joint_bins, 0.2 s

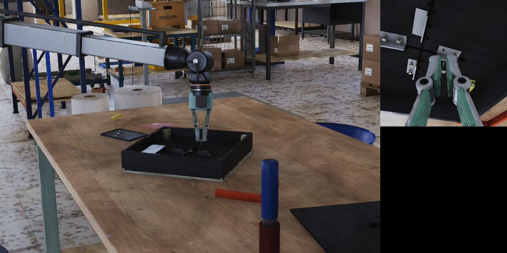R joints 44 83 274 274 -11 -80 71, 755 -729 74, -8 -16 -98, 92 -39 -1, 6. Torso joints 685. Base. Camera 24 -2450 583, 36 90 -25, 92 -38 -2

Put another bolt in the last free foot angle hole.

128 128 128 128 128 128 129 0 128 128 128 128
